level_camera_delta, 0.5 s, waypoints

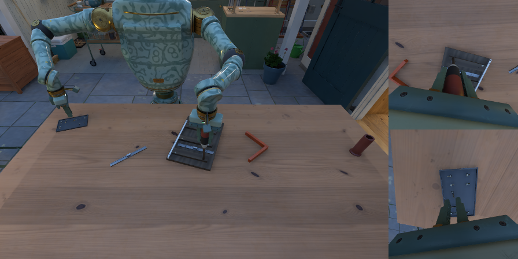R -647 635 776, 0 100 0, 48 0 -88, 14. L 46 534 505, 0 100 0, -96 0 27, 32. Base. Camera 690, 1 69 72, 100 -1 0

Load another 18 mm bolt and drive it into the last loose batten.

R500536498500499500495 L499507501501500500490
